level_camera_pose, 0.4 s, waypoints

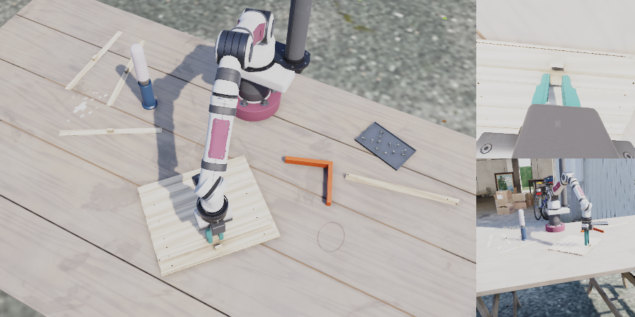R -57 1063 475, -1 100 -1, -94 -1 -35, 17. Camera 1091, 0 83 56, 100 0 0
R486766369499600499406499465017

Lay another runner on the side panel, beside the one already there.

R486767369499600499406499466000
